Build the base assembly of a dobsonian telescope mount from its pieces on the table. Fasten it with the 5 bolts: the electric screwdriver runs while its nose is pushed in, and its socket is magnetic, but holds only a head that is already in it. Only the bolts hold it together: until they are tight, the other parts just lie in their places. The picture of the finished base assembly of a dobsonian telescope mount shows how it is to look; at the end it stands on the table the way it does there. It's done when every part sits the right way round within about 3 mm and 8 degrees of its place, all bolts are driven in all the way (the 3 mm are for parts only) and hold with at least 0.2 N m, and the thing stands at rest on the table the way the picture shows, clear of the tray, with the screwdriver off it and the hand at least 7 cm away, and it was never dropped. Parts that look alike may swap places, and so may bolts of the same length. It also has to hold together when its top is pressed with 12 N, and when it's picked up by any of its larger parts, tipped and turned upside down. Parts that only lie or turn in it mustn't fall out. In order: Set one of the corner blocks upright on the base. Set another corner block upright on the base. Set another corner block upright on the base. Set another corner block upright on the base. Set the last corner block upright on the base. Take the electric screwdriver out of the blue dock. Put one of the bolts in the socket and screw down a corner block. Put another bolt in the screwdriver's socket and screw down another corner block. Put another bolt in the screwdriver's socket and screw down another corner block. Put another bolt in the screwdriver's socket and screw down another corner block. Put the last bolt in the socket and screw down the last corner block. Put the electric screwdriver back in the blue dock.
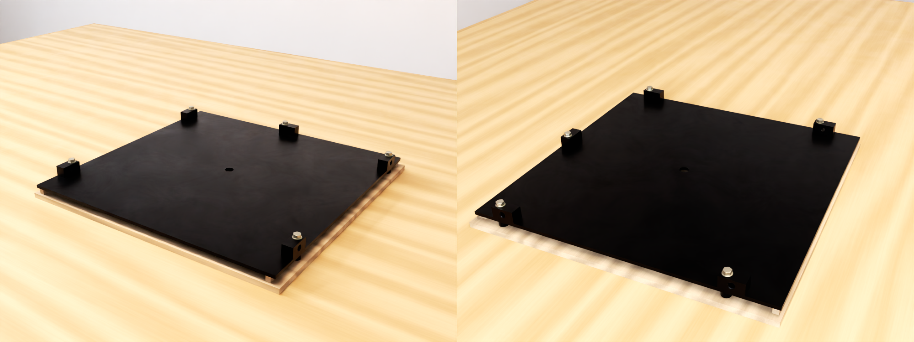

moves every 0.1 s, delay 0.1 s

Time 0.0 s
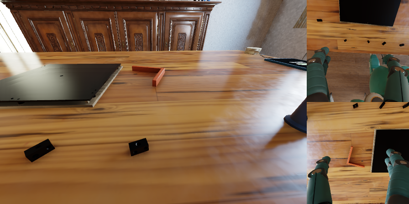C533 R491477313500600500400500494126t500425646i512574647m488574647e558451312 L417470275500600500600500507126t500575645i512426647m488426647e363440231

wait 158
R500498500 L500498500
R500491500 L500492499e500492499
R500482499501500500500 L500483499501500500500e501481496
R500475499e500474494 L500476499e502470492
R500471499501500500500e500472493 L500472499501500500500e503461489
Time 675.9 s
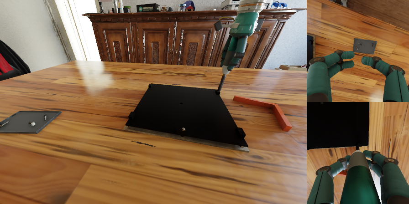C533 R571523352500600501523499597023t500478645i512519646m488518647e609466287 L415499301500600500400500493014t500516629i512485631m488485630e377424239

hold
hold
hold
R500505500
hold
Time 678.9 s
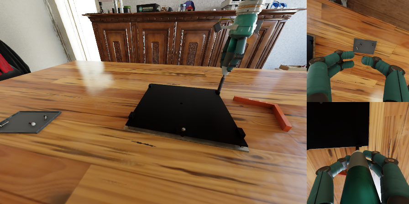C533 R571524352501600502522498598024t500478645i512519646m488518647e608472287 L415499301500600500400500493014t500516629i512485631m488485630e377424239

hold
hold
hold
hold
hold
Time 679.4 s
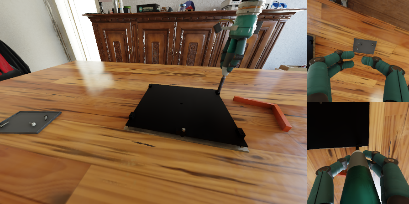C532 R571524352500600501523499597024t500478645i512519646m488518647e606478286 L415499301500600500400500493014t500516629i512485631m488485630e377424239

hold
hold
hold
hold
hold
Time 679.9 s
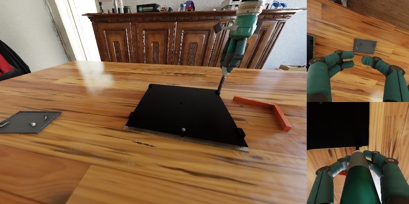C533 R571524352500600501523499597024t500478645i512519646m488518647e606479286 L415499301500600500400500493014t500516629i512485631m488485630e377424239

hold
hold
hold
hold
hold
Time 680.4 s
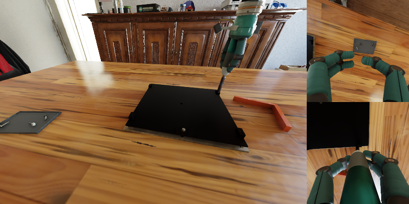C533 R571524352500600501523499597024t500478645i512519646m488518647e606478286 L415499301500600500400500493014t500516629i512485631m488485630e377424239

hold
hold
hold
hold
hold
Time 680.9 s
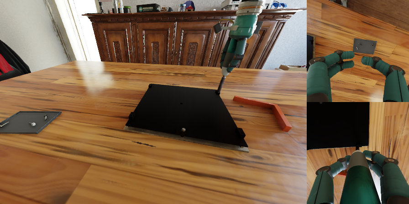C533 R571524352500600501523499597024t500478645i512519646m488518647e606478286 L415499301500600500400500493014t500516629i512485631m488485630e377424239

hold
hold
hold
hold
hold
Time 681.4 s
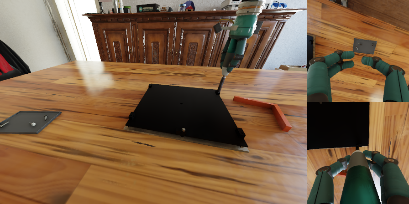C533 R571524352500600501523499597024t500478645i512519646m488518647e606478286 L415499301500600500400500493014t500516629i512485631m488485630e377424239

hold
hold
hold
hold
hold
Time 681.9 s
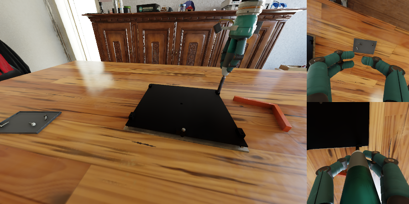C533 R571524352500600501523499597024t500478645i512519646m488518647e606478286 L415499301500600500400500493014t500516629i512485631m488485630e377424239

hold
hold
hold
hold
hold
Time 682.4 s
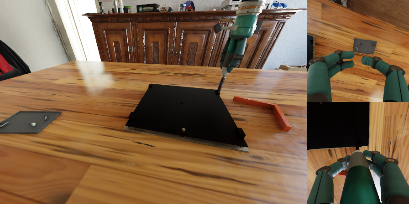C533 R571524352500600501523499597024t500478645i512519646m488518647e606478286 L415499301500600500400500493014t500516629i512485631m488485630e377424239

hold
hold
hold
hold
hold
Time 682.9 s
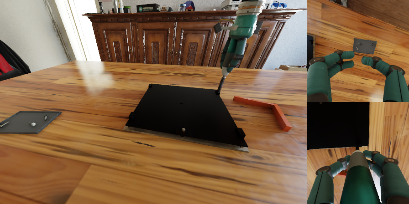C533 R571524352500600501523499597024t500478645i512519646m488518647e606478286 L415499301500600500400500493014t500516629i512485631m488485630e377424239

hold
hold
hold
hold
hold
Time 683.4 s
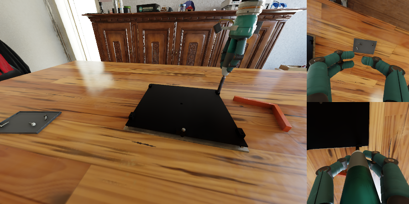C533 R571524352500600501523499597024t500478645i512519646m488518647e606478286 L415499301500600500400500493014t500516629i512485631m488485630e377424239

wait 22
Rm500483493
hold
hold
hold
hold
hold
hold
hold
hold
hold
hold
hold
hold
Ri500481493
hold
hold
R500504500
R500501500
R500497500
R500493500
R500485500
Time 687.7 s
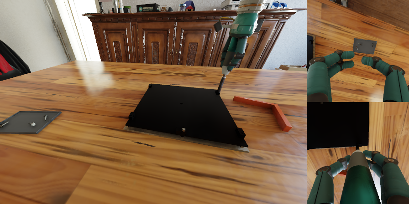C533 R571523352500600501523499597024t500478645i512519646m488518646e606478286 L415499301500600500400500493014t500516629i512485631m488485630e377424239

R500475500
R500471499
R500475499e501482502
R500481500
R500489500e501488501
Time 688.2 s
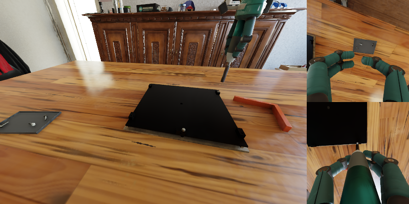C533 R571511352500600502523498597024t500478645i512519646m488518646e606472287 L415499301500600500400500493014t500516629i512485631m488485630e377424238

R500495500
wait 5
Rm500484494
hold
B501500503
B506498514
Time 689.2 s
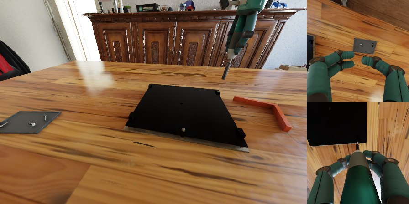C533 R571509351500600501523499597024t500478645i512519646m488518646e607469288 L415499301500600500400500493014t500516629i512485631m488485630e377424238

B514495532
B522492548
B527491557
B527491560
B524492555
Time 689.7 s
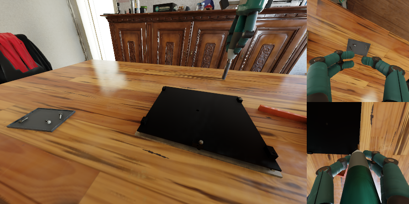C533 R567512357500600501520499598024t500478645i512519646m488518646e604471294 L413501302500600500400500491014t500516629i512485631m488485630e376427239

B519494542
B511497525
hold
hold
hold
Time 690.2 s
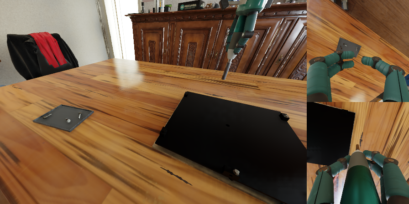C533 R569510351500600501524499597024t500478645i512519646m488518646e604469286 L413500302500600500400500494014t500516629i512485631m488485630e374425240

hold
hold
hold
hold
hold
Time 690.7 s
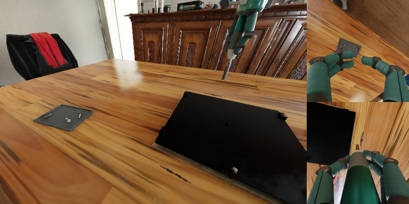C533 R569510351500600501524499597024t500478645i512519646m488518646e604469287 L413500302500600500400500494014t500516629i512485631m488485630e374425240

hold
hold
hold
hold
hold
hold
hold
hold
hold
Ri500480492
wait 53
L501501501500499500500i500501500m500501500
L502505503500498500500
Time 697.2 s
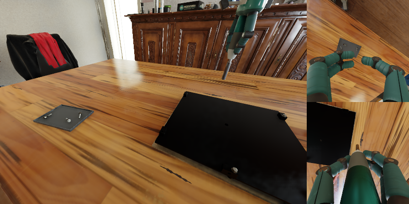C533 R569510351500600501524499597024t500478645i512519646m488518646e604469287 L413500302500600500400500494014t500516629i512485631m488485630e374425240

L505510505500495500500t500499500
L508517509500492500500
L509524513500489500500
L509532517500487500500t500498499i500502499m500502499
L507537519500485500500t500496498i500504499m500504499
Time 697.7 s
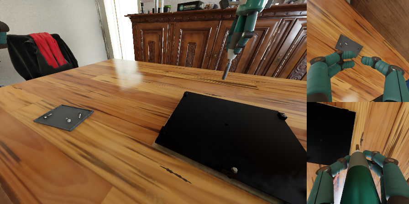C533 R569510351500600501524499597024t500478645i512519646m488518646e604469287 L417509307500600500402500479012t500515629i512486630m488486630e377425247

L504541518501484500500t500495497i500505498m500505498
L499544518501484500500t500496499i500503499m500503499e513512526
L494547517501484500500t500502502i500499501m500499501
L492547517501485500500
L490542516501487499500
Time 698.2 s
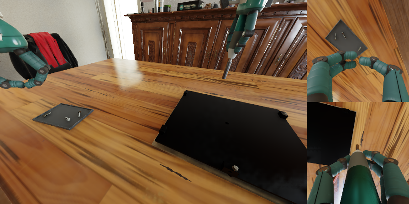C533 R569509351500600501524499597024t500478645i512519646m488518646e604469288 L417529316499600499411499454004t500511628i512490629m488490629e384430263

L490536511500490499500
L492526507500493500500
L495514505501496501500
L498505502501498500500
L500501500
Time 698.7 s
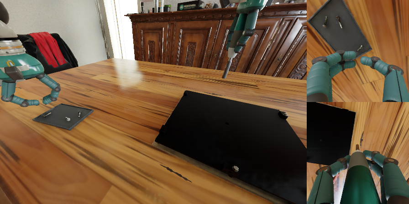C533 R569509351500600501524499597024t500478645i512519646m488518646e604469287 L412547323500600500421500439008t500514629i512488630m488488630e387440270

hold
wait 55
L500501500
L499503500500499500500
L499506500
L499510500500498500500
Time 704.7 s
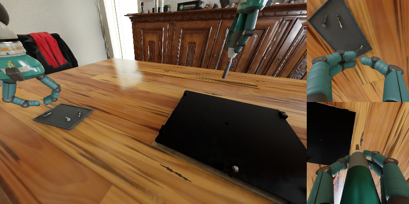C533 R569509351500600501524499597024t500478645i512519646m488518646e604469287 L412547323500600500421500438008t500514629i512488630m488488630e387441271

L499514500500497500500
L499516500500497500500
L498515499500498500500
L499512500
L499508500500499500500
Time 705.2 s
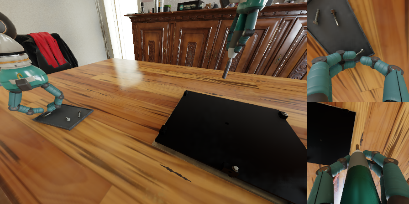C533 R569509351500600501524499597024t500478645i512519646m488518646e604469287 L412554322500600500424500435008t500514629i512488630m488488630e388445273

L500505500
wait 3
Lt500501502
hold
hold
Lt500501502
hold
hold
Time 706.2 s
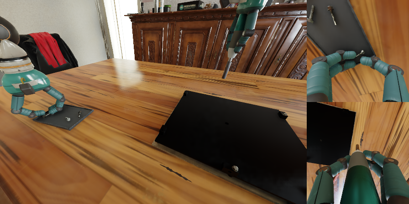C533 R569509351500600501524499597024t500478645i512519646m488518646e604469288 L411557323500600500425500434008t500513629i512488630m488488630e389446274

Lt500498502i500503500m500503500
Lt500496501i500505500m500504500
Ri500480491 Lt500496501m500505500
L500502500t500496500i500505500m500505500
Lt500496500i500504500m500504500
hold
Lt500501499i500500499m500501499
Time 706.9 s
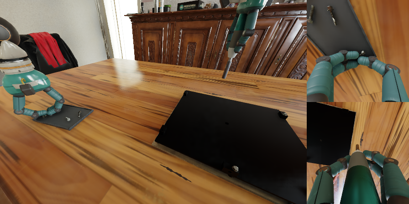C533 R569509351500600501524499597024t500478645i512519646m488518646e604469288 L412557322500600500425500434000t500508629i512494631m488494631e389447274

Lt500499498i500501498m500502498
hold
Lt500498499i500502499m500503499
hold
hold
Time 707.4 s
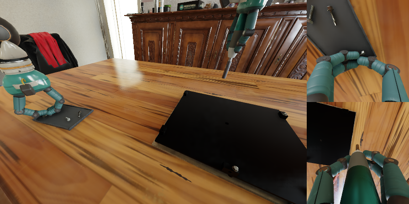C533 R569509351500600501524499597024t500478645i512519646m488518646e604469287 L412557322500600500424500434000t500507628i512495629m488494630e389447274

Lm500503498
Lt500498499
hold
hold
hold
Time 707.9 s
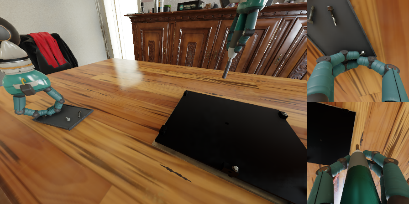C533 R569509351500600501524499597024t500478645i512519646m488518646e604469287 L412557323500600500424500435000t500507628i512495630m488494630e389447274

hold
hold
hold
hold
hold
hold
hold
hold
hold
hold
hold
hold
hold
hold
hold
hold
Lm500503498
hold
hold
hold
hold
hold
Ri500480492
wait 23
R498498499500498500500
R495496496500495501500e502494497 L499498499
R490493491501489501500e505489496 L499495499
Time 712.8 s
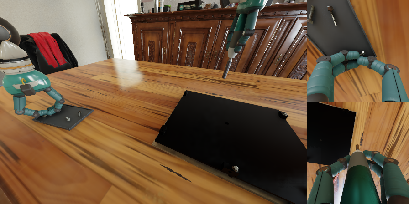C533 R569509351500600501523499597024t500478645i512519646m488518646e604469287 L412557323500600500424500435000t500507628i512495630m488494630e389447274

R484490486501481502500 L499490500
R477489480501473503500 L502488499500499499500t500499500i500502500m500501500
R471484475502466504500e505495497 L507483498499496496500m500501500
R468482471503461504500 L513482496498492492500
R467481470504459504500e505486497 L521484493495487487500i500502499
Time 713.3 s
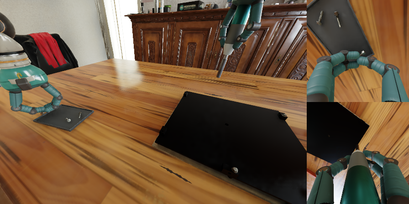C533 R558504343495600503482496598024t500478645i512519646m488518646e607466285 L413552322503600499426501432000t500507629i512495630m488496630e388444271

R467483470504459504500 L529487490492483483500t500498499
R466483470504459504500 L535489488490480479500
R465485471505460504500 L538492486487478477500
R466485471507460504500 L538493487485478477500
R466487470508460504500e493498505 L539493488483479478500
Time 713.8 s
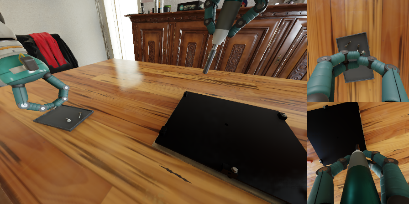C533 R540496326485599504419485556023t500478645i512519646m488518646e607463285 L430546316537592490454508411000t500507629i512495630m488496630e383447267

R466488471508461504500 L539493487481481478500
R467489471509460503500 L540493486479482478500e500519503
R466490471510460503500 L539493487477483479500e506514507
R466491471510461503500 L540493487476485480500e509515510
R467491472511462503500 L540493487475487480500e511518512
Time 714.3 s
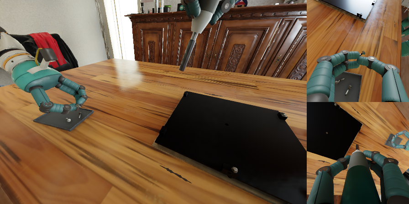C533 R521490310475597506405477481023t500478645i512519646m488518646e601463289 L453541308574564480489483402000t500507629i512495630m488496630e383456268

R468495473511464503500 L540495486473489480500
R471496477511468503500 L540493487473491480500e514525512
R475501482509475502500 L539493487474493482500
R480506488506483501500 L536492489477495484500e515524510
R485510494503490501500 L529492491482497488500e515516509
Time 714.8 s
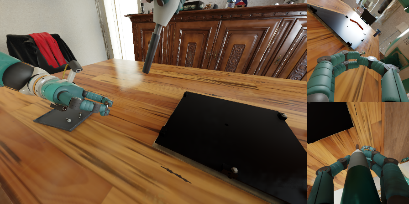C533 R504488297467594507436483425023t500478645i512519646m488518646e591465295 L476536301594521475493440420000t500506629i512495630m488496630e390469275

R489513498 L522492493488499492500i500502499
R492514501 L515492496494499495500
R493514502 L509496497e504500503
R494510502 L504497499
R497506502
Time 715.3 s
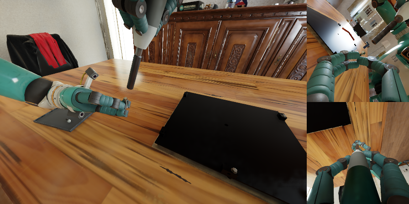C533 R497496296466594506443485419023t500478645i512519646m488518646e586470296 L486532297597503476486427433000t500506629i512496630m488496630e395474278

R498503500 L500500500
hold
R500499500
hold
hold
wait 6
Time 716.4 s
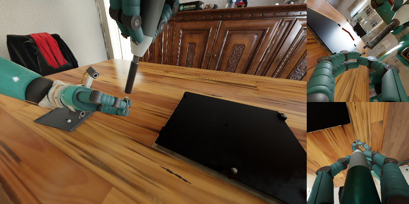C533 R496498296466594507443485419023t500478645i512519646m488518646e585471296 L487532297597503476486427433000t500506629i512496630m488496630e395473278

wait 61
Li500503499
hold
hold
Lm500502500
hold
hold
hold
Lt500498499
hold
hold
hold
hold
hold
hold
hold
hold
hold
hold
hold
hold
hold
hold
R500501500
R500504500
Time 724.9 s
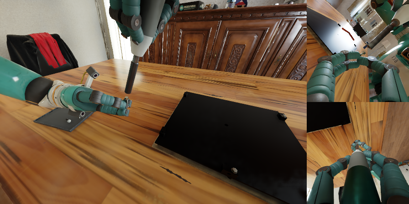C533 R496498296466594507443485419023t500478645i512519646m488518646e585471296 L487532297597503476486427433000t500507629i512496630m488497630e395473278

R500505499
R500504499
R500503499
R500502499
R500501500
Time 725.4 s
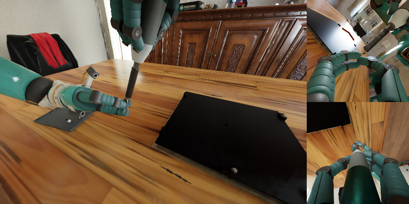C533 R496500296466594507443485419023t500478645i512519646m488518646e586473296 L487532297597503476486427433000t500507629i512496630m488497630e395473278

R500501500
R499500500
R498500500 L500499500
R497499501500500499500
R497499501500500498500
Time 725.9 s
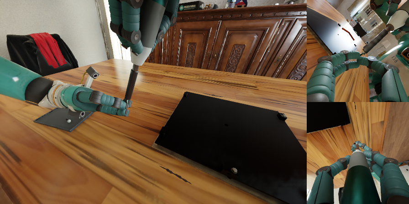C533 R496501296466594507443485419023t500478645i512519646m488518646e585473296 L487532297597503476486427433000t500506629i512496630m488497630e395473278

R496499501499500497500 Lt500497499
R495498501499500496500
R494498501498502495500
R493498502496506494500 Lm500502499
R493498502495511494500
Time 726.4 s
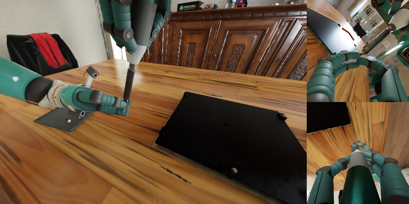C533 R493500297471596505441487420023t500478645i512519646m488518646e580471298 L487532297597503476486427433000t500506629i512496631m488497630e395473278

R493498501495516494500 Lt500498498
R494498501495518495500
R495498501496517496500e489490503
R497499501496518497500e495484503
R499499500497518499500
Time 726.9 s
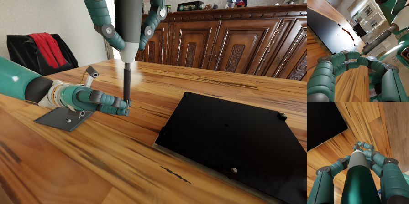C533 R490500298483598503420488441023t500478645i512519646m488518646e571466300 L487532297597503476486427433000t500506629i512496631m488497630e395473278

R500499500497518500500
R499498500497518500500
R499499500497518500500
R499500500497518500500e499496500
R499500500497517500500
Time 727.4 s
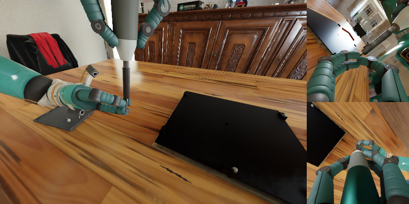C533 R490499298485599503405486473023t500478645i512519646m488518646e570463301 L487531298597503476486427433000t500506629i512496631m488497630e395472278

R500499500498517500500
R500500500498518500500
R499499500497518500500
R499499500497518500500
R499500499498518500500
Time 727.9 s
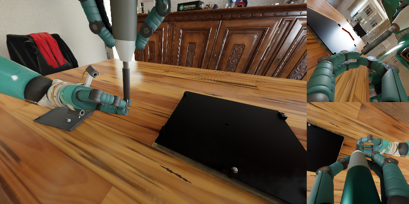C533 R489500298487599503401486507023t500478645i512519646m488518646e569462301 L487531298597503476486427433000t500506629i512496631m488497630e395473278

R499500499498518500500
R499500500498518500500
R499499500497518500500
R499499500497518500500
R499500499498518499500
